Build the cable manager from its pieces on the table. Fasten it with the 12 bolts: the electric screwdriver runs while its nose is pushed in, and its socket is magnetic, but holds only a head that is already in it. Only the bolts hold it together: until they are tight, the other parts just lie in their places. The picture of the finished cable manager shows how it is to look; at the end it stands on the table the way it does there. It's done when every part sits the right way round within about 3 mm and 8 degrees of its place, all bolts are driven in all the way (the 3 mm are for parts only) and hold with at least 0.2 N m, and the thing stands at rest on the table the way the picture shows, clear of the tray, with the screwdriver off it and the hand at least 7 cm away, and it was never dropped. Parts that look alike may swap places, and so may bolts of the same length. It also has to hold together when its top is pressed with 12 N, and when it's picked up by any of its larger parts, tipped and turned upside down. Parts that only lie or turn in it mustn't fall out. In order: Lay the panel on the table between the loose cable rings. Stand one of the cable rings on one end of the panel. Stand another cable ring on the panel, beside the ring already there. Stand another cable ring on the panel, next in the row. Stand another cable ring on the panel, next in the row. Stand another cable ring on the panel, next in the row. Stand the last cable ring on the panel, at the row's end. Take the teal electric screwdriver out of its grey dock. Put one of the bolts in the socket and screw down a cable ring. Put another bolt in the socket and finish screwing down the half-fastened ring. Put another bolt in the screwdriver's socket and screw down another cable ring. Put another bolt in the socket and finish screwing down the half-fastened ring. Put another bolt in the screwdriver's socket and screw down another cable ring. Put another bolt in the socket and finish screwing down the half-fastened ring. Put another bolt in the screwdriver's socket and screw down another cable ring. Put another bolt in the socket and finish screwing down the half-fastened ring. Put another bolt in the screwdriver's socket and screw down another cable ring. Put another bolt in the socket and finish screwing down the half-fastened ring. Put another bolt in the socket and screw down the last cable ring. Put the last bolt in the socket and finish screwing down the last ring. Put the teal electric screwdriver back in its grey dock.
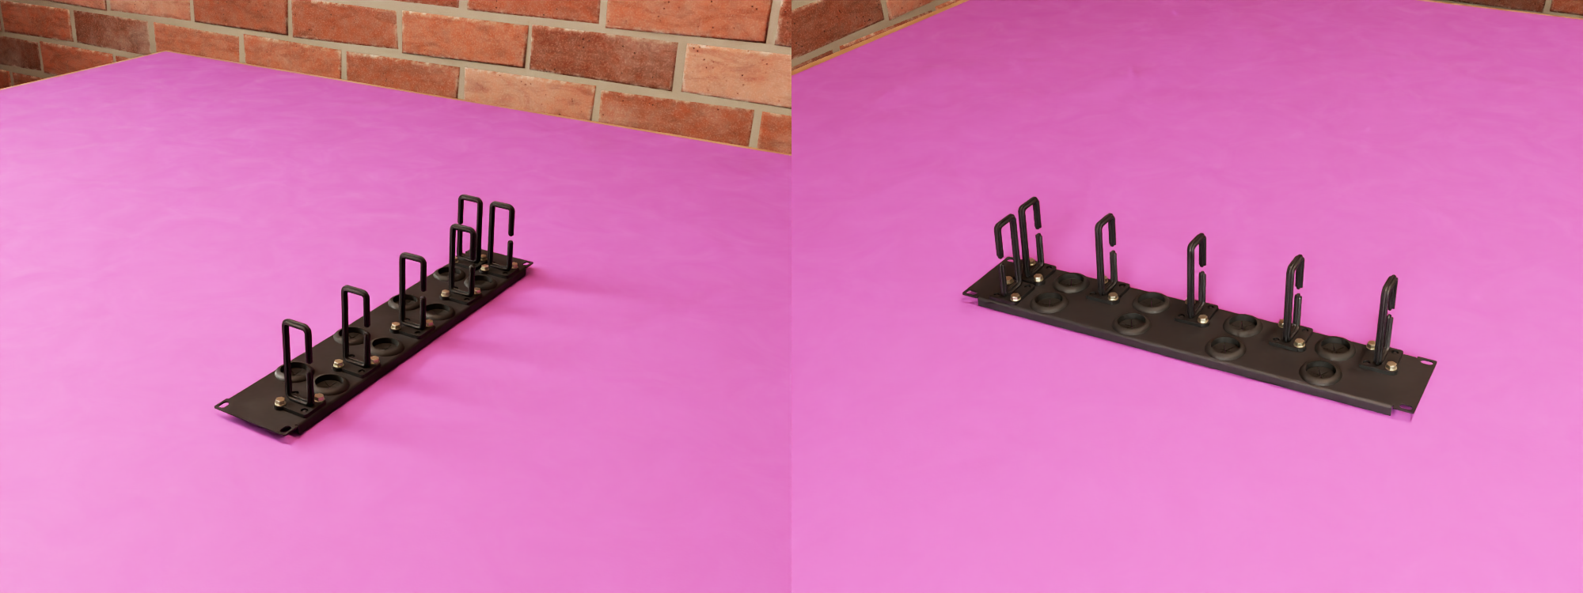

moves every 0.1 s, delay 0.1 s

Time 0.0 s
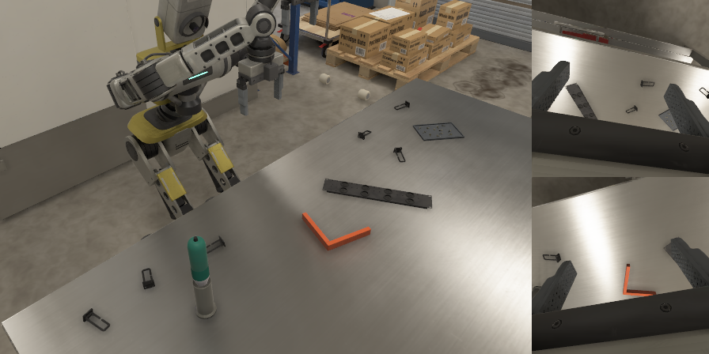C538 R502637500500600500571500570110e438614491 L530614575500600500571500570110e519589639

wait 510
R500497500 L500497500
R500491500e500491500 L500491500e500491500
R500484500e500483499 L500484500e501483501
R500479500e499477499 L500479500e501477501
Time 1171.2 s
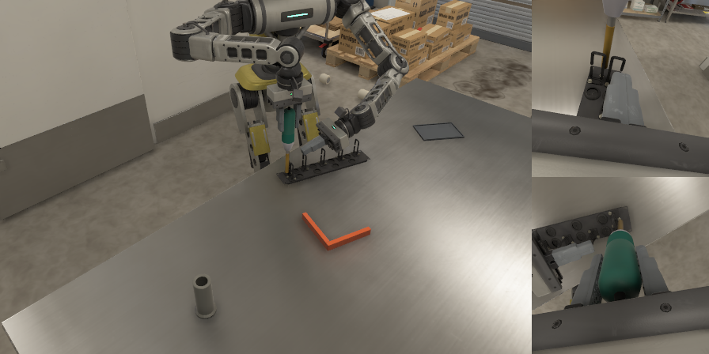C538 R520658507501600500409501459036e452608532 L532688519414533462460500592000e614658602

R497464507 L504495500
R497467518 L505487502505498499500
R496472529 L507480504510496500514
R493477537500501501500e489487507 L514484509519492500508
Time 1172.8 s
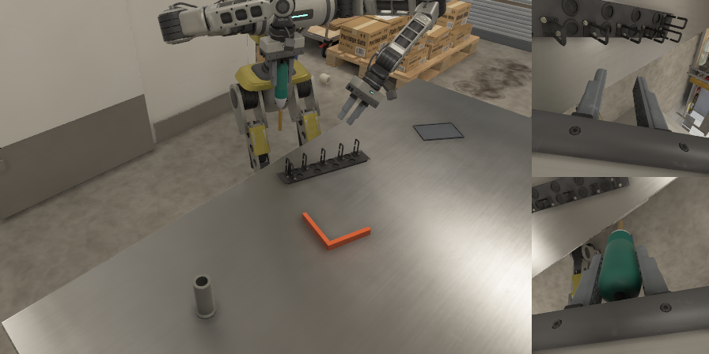C538 R515636529500600500408500460036e445598537 L567674543447581475426442467037e637605609

L527493520523470495505e496466510
L527493520521469494500e496471511
L526492520519468493506e500482513
L527492520518467492500e504491514
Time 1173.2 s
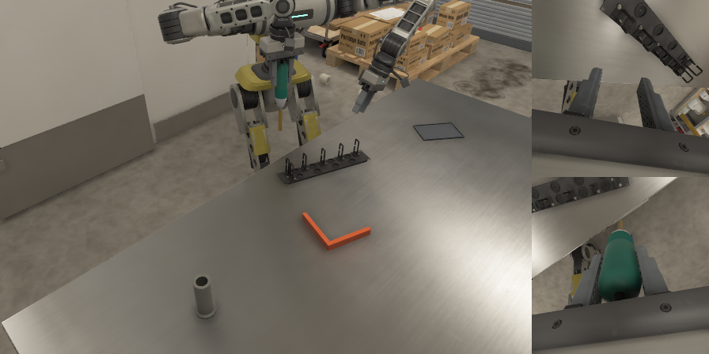C538 R515636529500600500408500460036e445598537 L578670551464592483450466421048e636591614

L527491519516466492505e505496513
L527491518514465491500e504496513
L527491518512465491505e503495511
L527491518511466490500
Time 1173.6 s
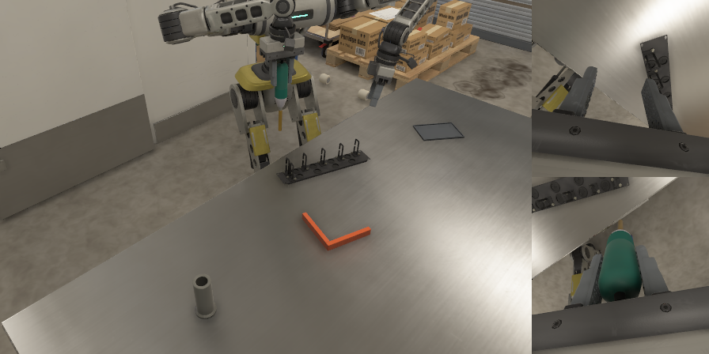C538 R515636529500600500408500460036e445598537 L590667560483598491495490401058e638588620

L526492518509467490500e502495509
L520495515506474492500
L513497510504483494500
L507498505502492497500
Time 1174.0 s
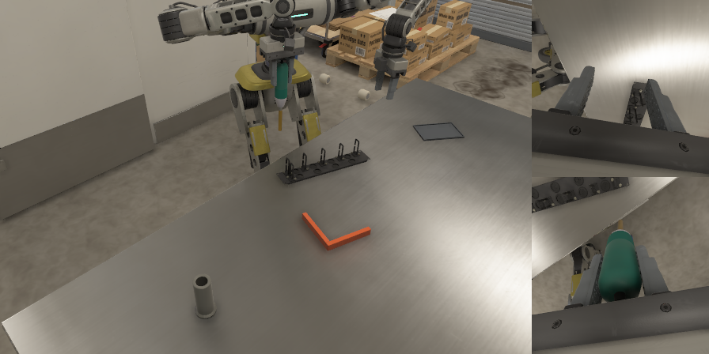C538 R515636529500600500408500460036e445598537 L600664567498600498537499407058e639586625

R500499500 L502499501501498499505
hold
L499500500500500500497
hold
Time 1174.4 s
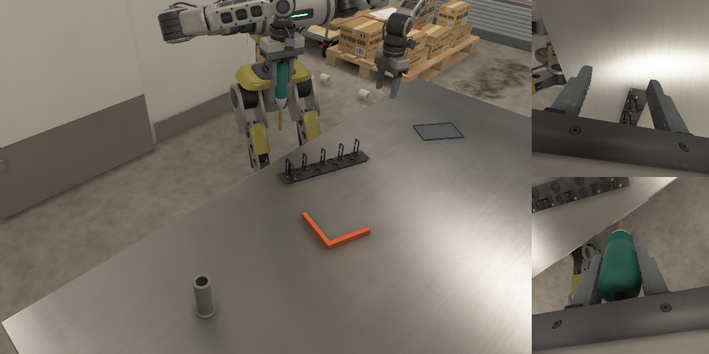C538 R515636529500600500408500460036e445598537 L601663567500600500541500409063e639585625

L500500500
hold
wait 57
R499499500 B500500496
R496499501500501500500 L498500497500501500500 B500500489
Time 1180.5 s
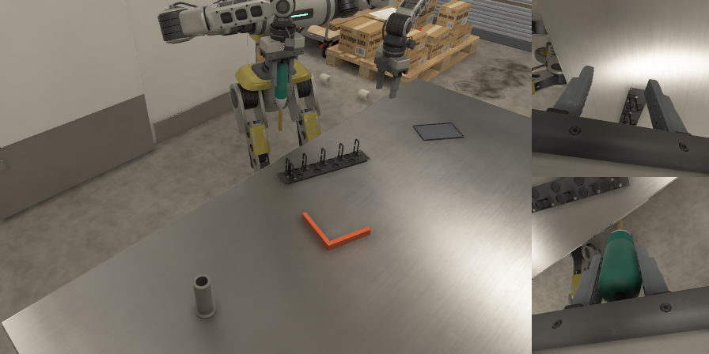C538 R515636529500600500408500460036e445598537 L601663567500600499541500409060e639585625

R491499501500502500500 L494500494500502500500 B500500480
R488499501500503500500 L491500491500503500500 B500500472
R487498501500504500500 L490500490500504500500 B500500464
R487498502500504500500 L490500491500504500500 B500500457
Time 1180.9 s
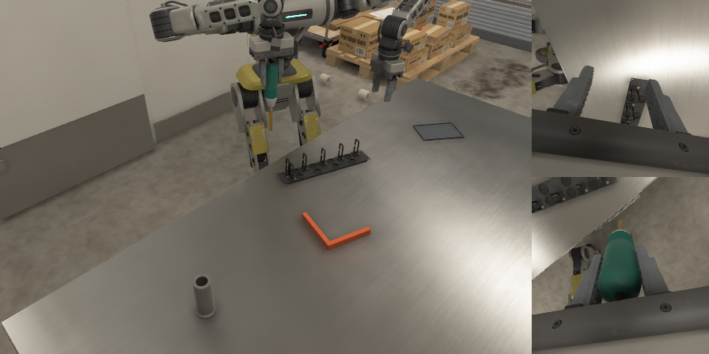C538 R506636530500600500405500468036e437598542 L595663561499600500533500406060e637585615

R487499502500503500500 L491500492500503500500 B500500450
R488499503500503500500 L491499493500503500500 B500500444
R489499503500503500500 L490499493500503500500 B500500438
R490499504500503500500 L491500495500503500500 B500500433
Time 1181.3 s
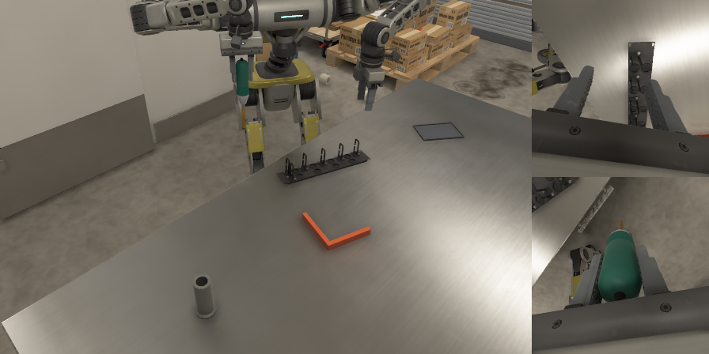C538 R488636534500600500401500485036e419599559 L581663549499600500517500401060e628584594

R491499504500503500500 L492501496499503500500 B500500428
R492498504 L492500496499502500500 B500500425
R494498504500501500500 L493499497500502500500 B500500422
R496499503500502500500 L495500499 B500500420
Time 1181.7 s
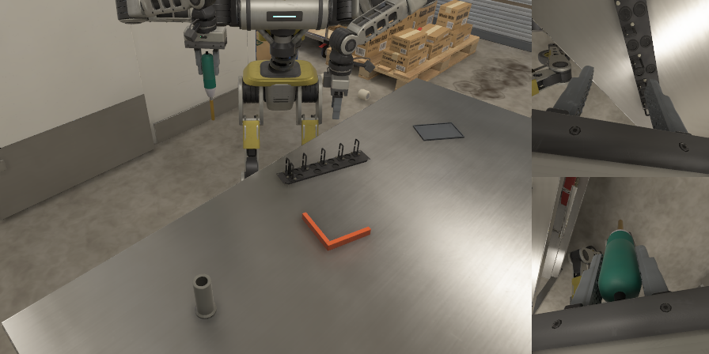C538 R463636545500600500401500510036e402600586 L557663536499600500491500400060e613584568

R497499503 L496500499500501500500 B500500418
R498499503 L497500499 B500500418
B500500419
R500499500 B500500420
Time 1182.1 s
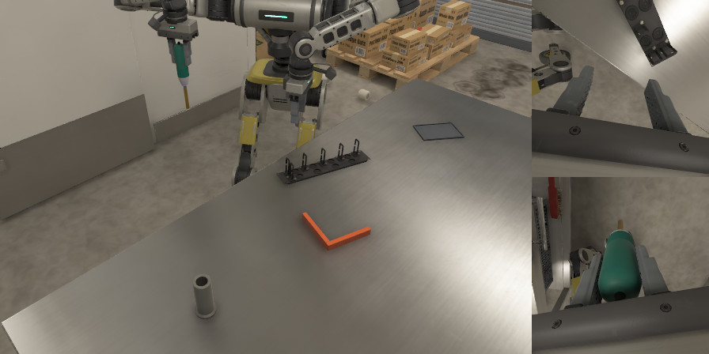C538 R438636566500600500408500539036e392601618 L525663529500600500462500407060e591584547

R501499499 L502500501 B500500422
R501499498 L503500500 B500500425
R502498497500499500500 L504500499500499500500 B500500429
R503498495 L505500499500498500500 B500500433
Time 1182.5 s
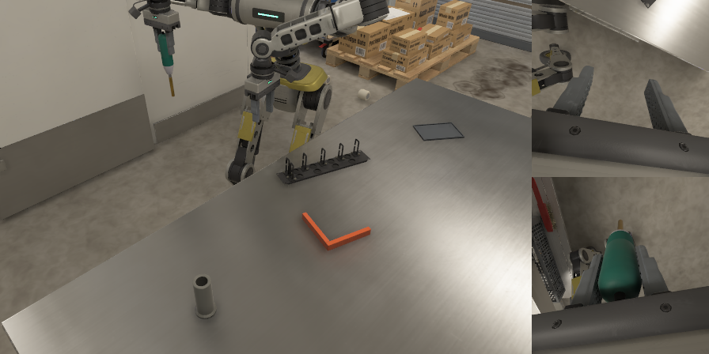C538 R423636587500600500420500560036e391601649 L499663531500600500441500419060e568585532

R504499494500498500500 L507500499 B500500438
R503499493 L508499498500498501500 B500500444
R503499491500498500500 L509499497500497501500 B500500450
R504499490500497500500 L510500496500497500500 B500500457
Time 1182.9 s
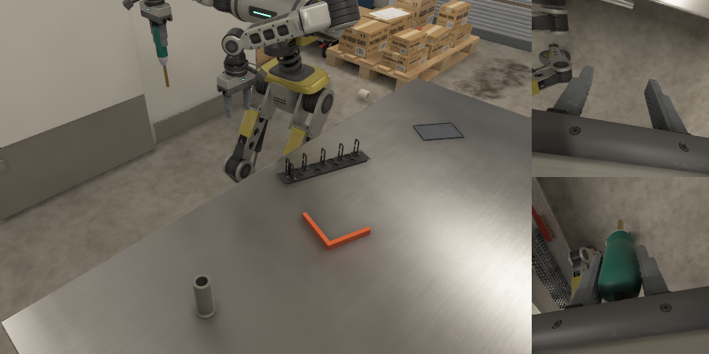C538 R416636604500600500431500572036e396600670 L482663536500600500429500430060e550585525

R504499489500497501500 L510500496500497500500 B500500465
R503498488500497501500 L511500496500497500500 B500500473
R504498488500496500500 L512500495500497500500 B500500480
R504499488500496500500 L513500494500497500500 B500500488
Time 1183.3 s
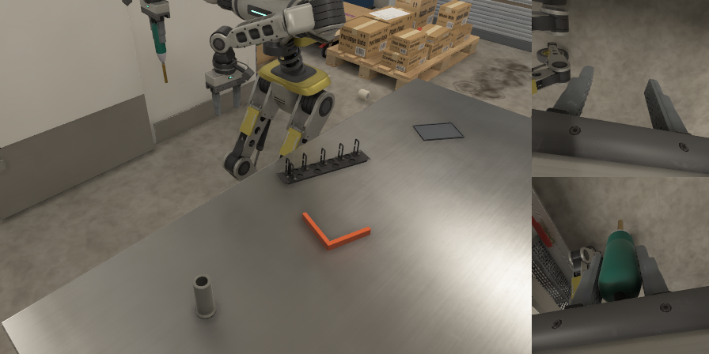C538 R414636610500600500436500577036e399599679 L475663539499600500424500434060e542585521

R504499487500497500500 L513500495500497500500
R504499487500497500500 L512500495500496500500
R503499491500497500500 L509500496
R501499495 L505500499
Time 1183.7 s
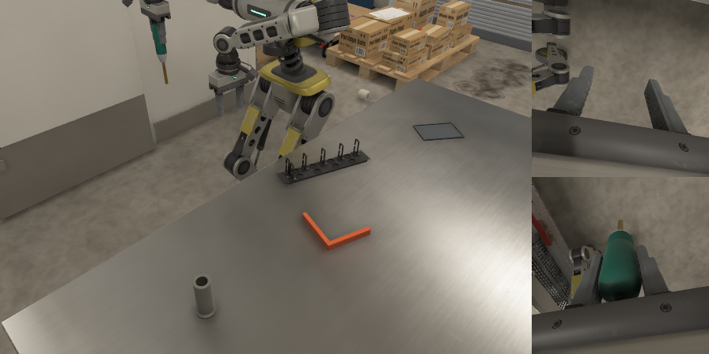C538 R415636608500600500434500575036e400599675 L478663538499600500426500433060e545586520

L502500500
L501500500500499500500
R501498500
L500500500
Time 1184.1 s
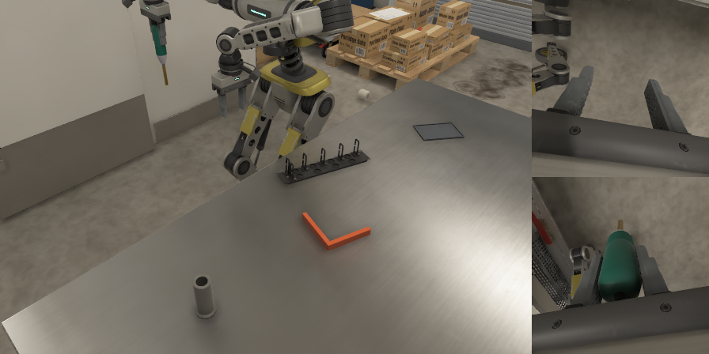C538 R415636606500600500432500574036e400598674 L480663537499600500427500431060e547586520

hold
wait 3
B501500500
B507500500
B515500501
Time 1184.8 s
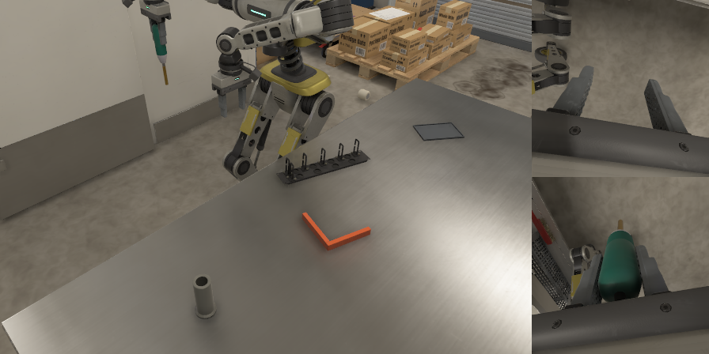C538 R415636606500600500433500574036e400598674 L480663537499600500427500431060e547586520

L500501499 B524500501
R499500498 B533500502
B541500502
R500499498 L500500499 B548500502
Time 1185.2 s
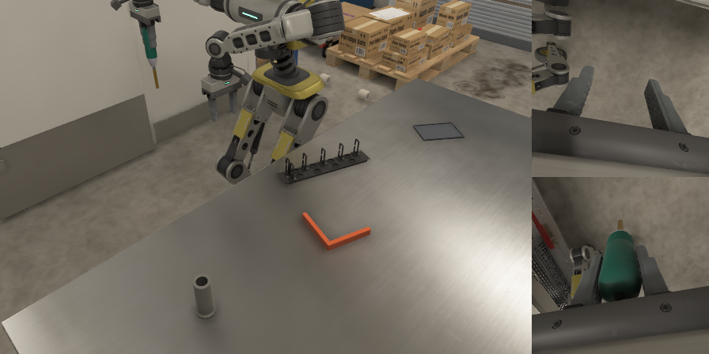C538 R407636597500600500432500573036e392598667 L472663529499600500428500431060e540586513

R500499499 B554500502
B559500503
L501500499500499500500 B563500503
R500499499 B566500503
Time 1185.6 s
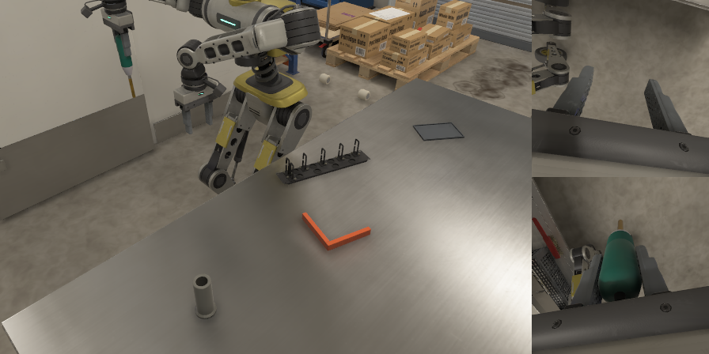C538 R389636579500600500432500573036e375598650 L455663511499600500428500430060e524586497

B567501503
R500499499500499500500 B568501504
B568500504
R500499500 B567500503
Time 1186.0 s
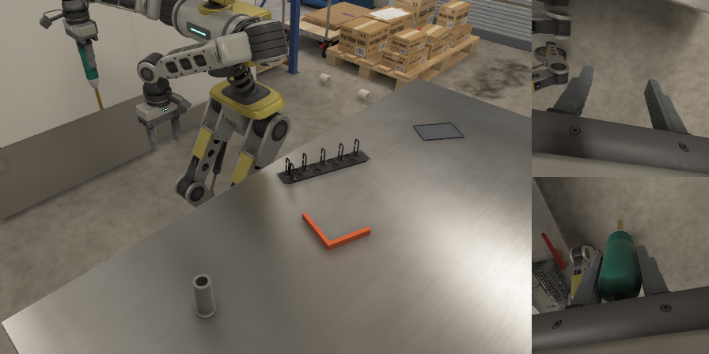C538 R368636557500600500430500572036e353598628 L434663490499600500430500429060e504586477

R500499501 L499500501 B564500503
B560500503
B556500502
B550500502
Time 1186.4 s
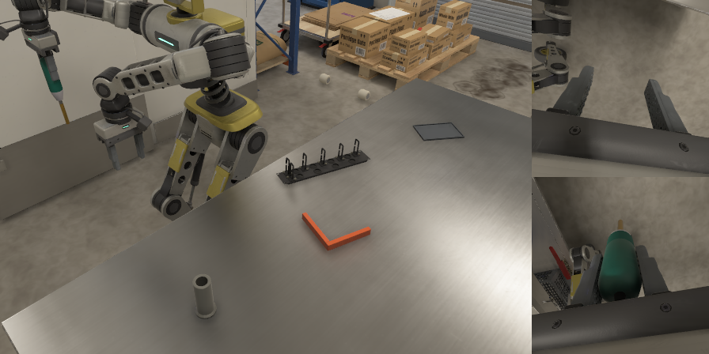C538 R348636537500600500430500571036e333598607 L415663471499600500430500428060e485586458

R500499501 B543500502
B535500502
B527500501
R501498501500501500500 L500500501500501500500 B518500501
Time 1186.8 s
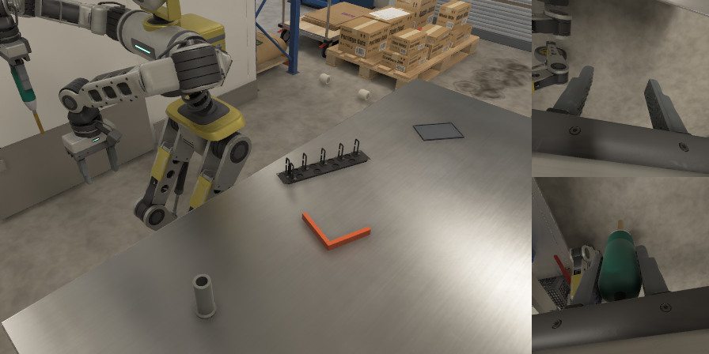C538 R337636525500600500429500571036e318598593 L404663459499600501431500428060e472586444

B509500501
R501498502
L500499501
hold
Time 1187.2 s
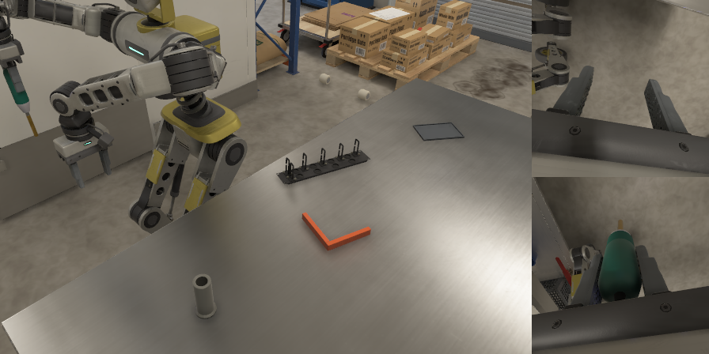C538 R333636522500600500430500571036e315598589 L400663455499600501430500428060e468586441

hold
hold
hold
hold
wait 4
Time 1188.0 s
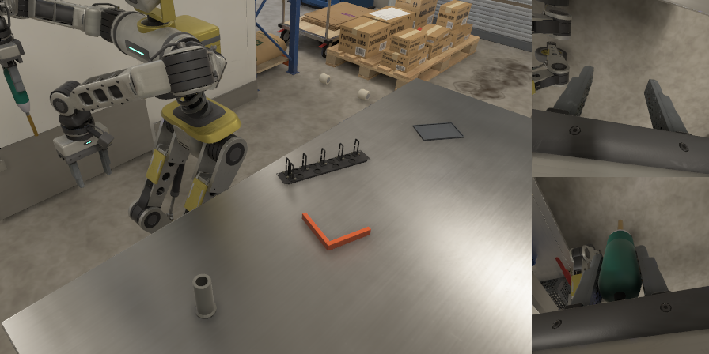C538 R333636522500600500430500571036e315598589 L400663456499600501430500428060e468586441

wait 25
B500500501
R501499499 L502500500 B500500506
R502499496500499500500 L505500499500499500500 B500500512
R503499492500498500500 L508500497500498500500 B500500519
R504498490500497500500 L510500496500497500500 B501500526
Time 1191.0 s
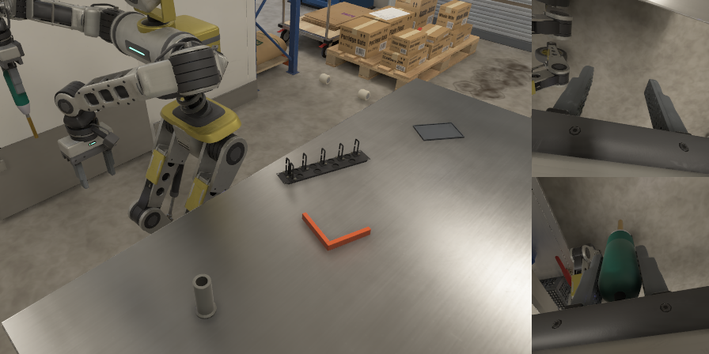C538 R335636518500600500427500569036e314598586 L404663454499600500433500426060e471586441

R505498489500497500500 L511500497500497500500 B501500533
R505499489500497500500 L511500497500497500500 B501500539
R505499490500497500500 L511500498500497500500 B501500545
R505499491500497500500 L511500499500497500500 B501500551
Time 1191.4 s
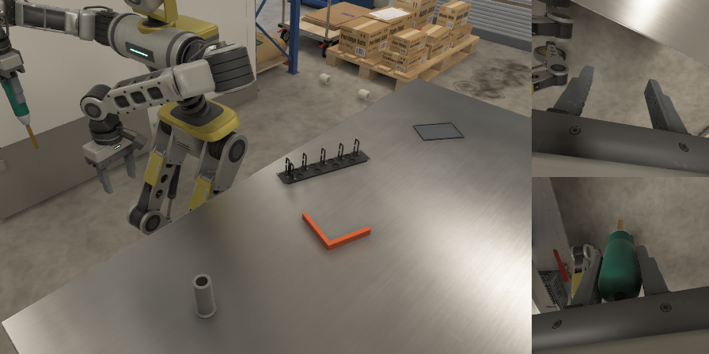C538 R341636505500600500419500559036e313598569 L417663451499600500443500418060e487587446

R506499492500497500500 L510500499500497500500 B501500556
R506498493499498501500 L510500499500497500500 B501500561
R506498493499498501500 L509500500500498500500 B501500565
R506499494500498500500 L508500501500498500500 B501500569
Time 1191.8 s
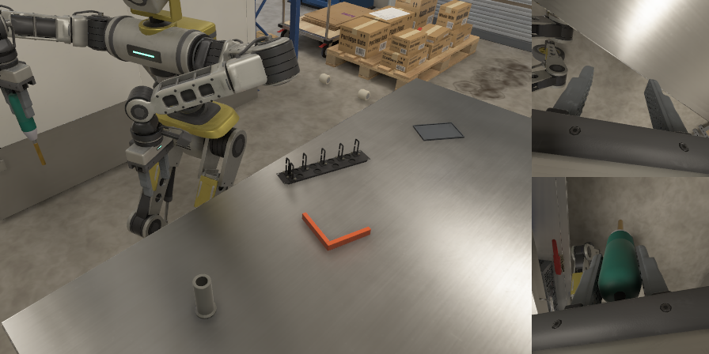C538 R355636483500600500407500538036e314597544 L443663449499600500464500407060e509588457

R505499495500498500500 L508500501500498500500 B502500573
R505499496500498500500 L507500501500498500500 B502500576
R505498496500498500500 L506500502 B502500579
R505499497 L505500502500499500500 B501500581
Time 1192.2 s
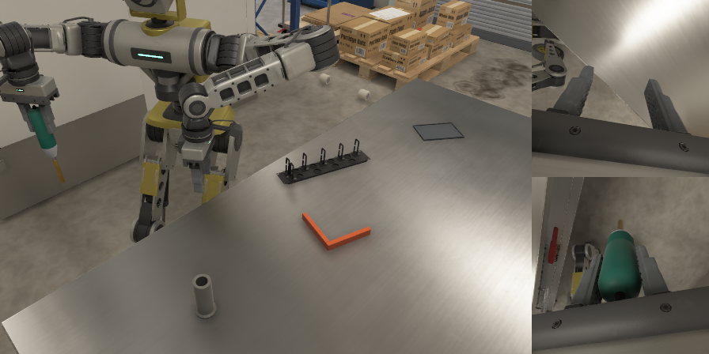C538 R376636465500600500401500513036e321597514 L470663454499600500489500401060e532590478

R504499498500499500500 L505500502 B501501583
R503499499 L503500502500499499500 B502501583
L502500501 B502500583
B502500583
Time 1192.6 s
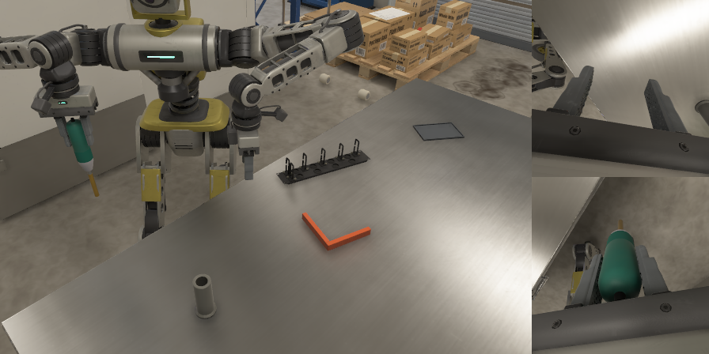C538 R403636452500600500401500486036e337597485 L496663466499600500516500401060e551591506

B501500583
L499499500 B501500582
R499498501 B502500579
R497498501 L498500498 B502500576
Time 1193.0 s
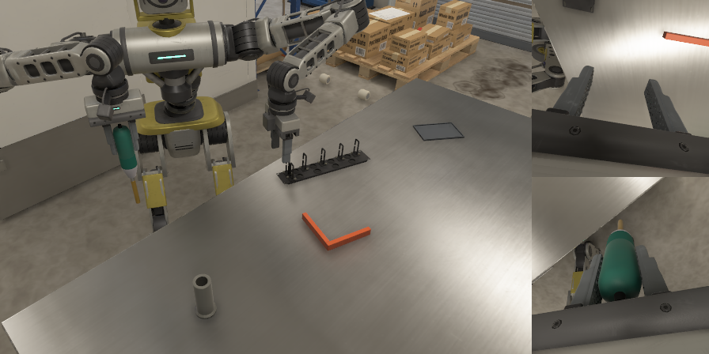C538 R430636447500600500408500462036e358597462 L516663484499600499540500408060e559591536

R496499500 L497500497500501500500 B501500574
R495499500500501500500 L497500497 B501500571
R494499500500502500500 L497500496500501500500 B502500566
R493499499500502500500 L497500494500502500500 B502500561
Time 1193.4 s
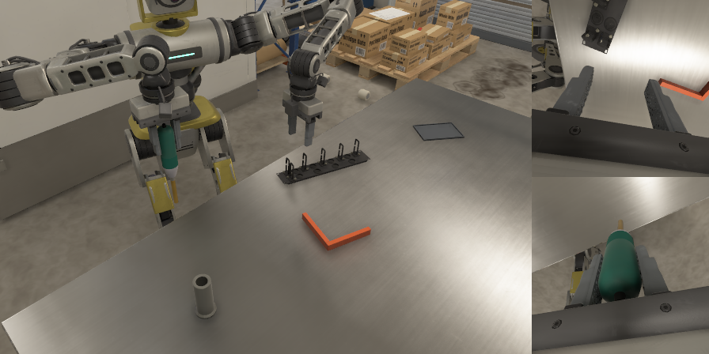C538 R453636447500600500418500443036e380597447 L529663502500600499559500419060e560590562

R493499499500502500500 L497500493500502500500 B501500557
R493498499500502500500 L497500494500502500500 B501500552
R492498498500502500500 L496500493500502500500 B501500546
R491499497500502499500 L496500491500503500500 B501500540
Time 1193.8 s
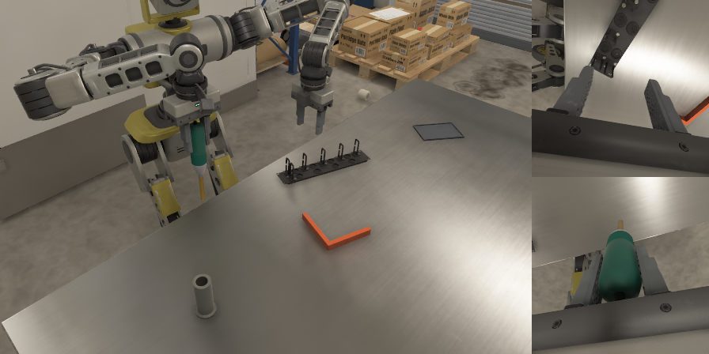C538 R468636450499600500427500432036e397597438 L536663515500600499569500428060e557589580

R490499497500503499500 L496499491500503500500 B500500533
R490499497500503500500 L497499491500503500500 B500500527
R490499497500503500500 L497500490500503500500 B500500521
R490499496500503500500 L497500489500503500500 B501500514
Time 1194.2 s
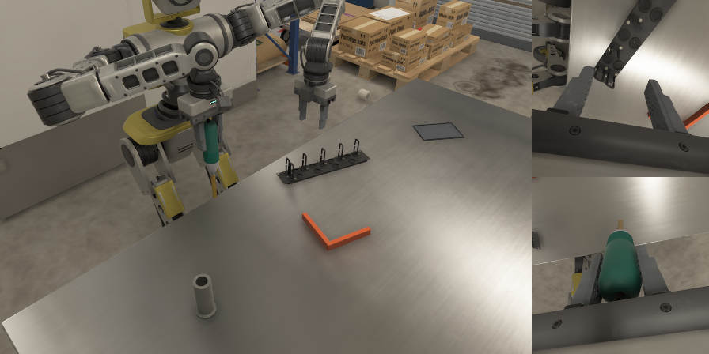C538 R473636452500600500430500428036e405598434 L538663520500600499573500432060e554588588

R489498496500503500500 L496500489500503500500 B501500507
R489498496500503500500 L496500490500503500500
R491499497500502500500 L496500491500502500500e498495489
R494499499500502500500 L497500494500501500500
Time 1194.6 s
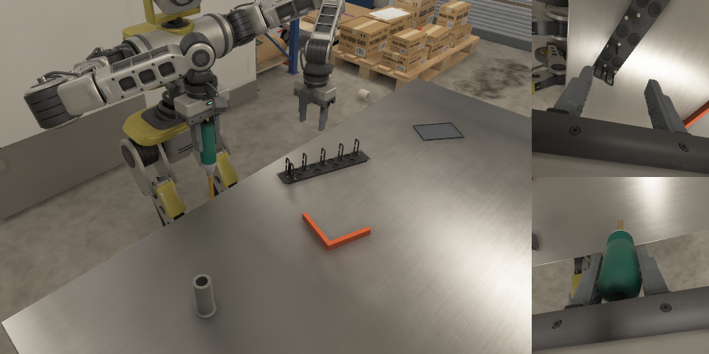C538 R471636451500600500429500430036e404599433 L537663518499600499571500430060e553587586

R496499499 L499500497500501500500
hold
hold
hold
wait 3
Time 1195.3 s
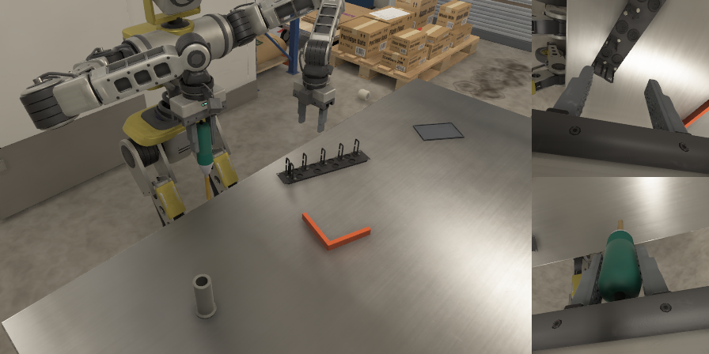C538 R470636450500600500428500431036e402599433 L537663516499600499570500429060e553586584

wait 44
R500499499
R500499492
R501498483
R501498470
R500498460
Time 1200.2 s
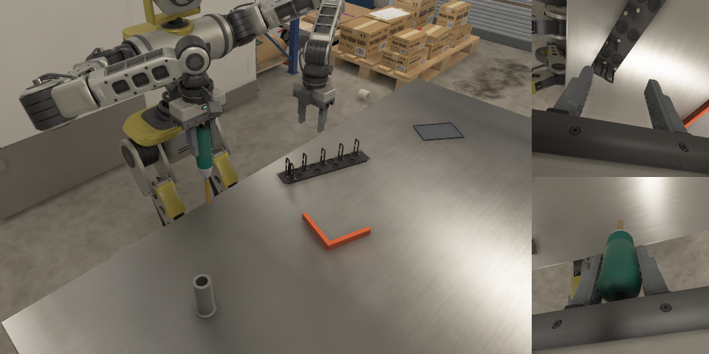C538 R470636445500600500428500431036e401600433 L537663516499600499570500429060e553586584

R501499454
R502499452
R501501453
R500502454
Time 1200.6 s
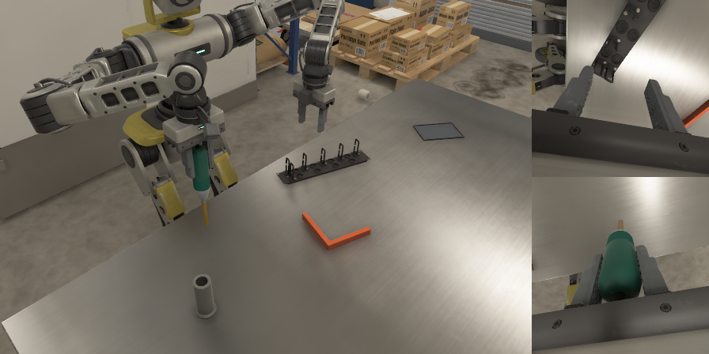C538 R470636425500600501428501431036e401601433 L537663516499600499570500429060e553586584

R502501453
R504500452499500499500
R504498454
R503497459
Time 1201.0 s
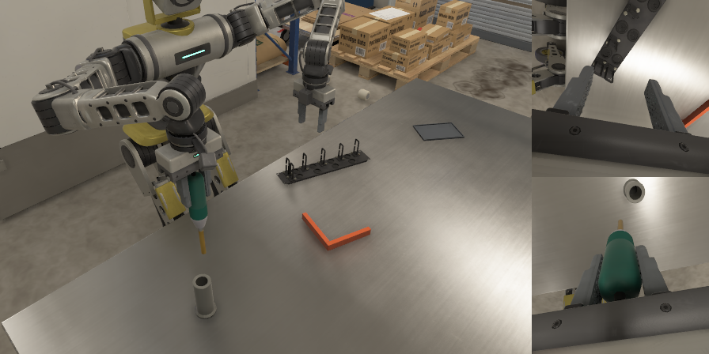C538 R471637404501600501427501431036e406602432 L537663516499600499570500429060e553586584

R502497470
R501497480
R501497490
R501497497
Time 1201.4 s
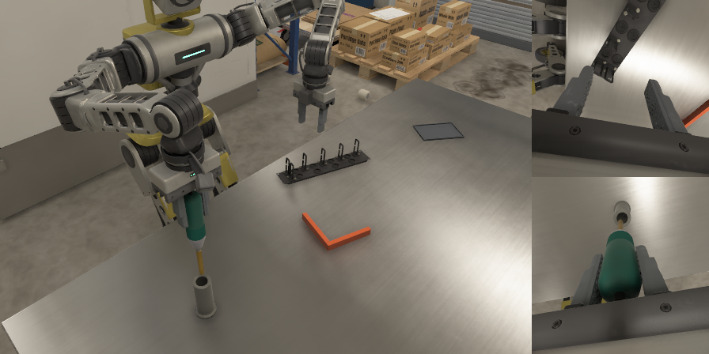C538 R472636392501600500427501431036e415601433 L537663516499600499570500429060e553586584

hold
hold
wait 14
R500500500
R499502500
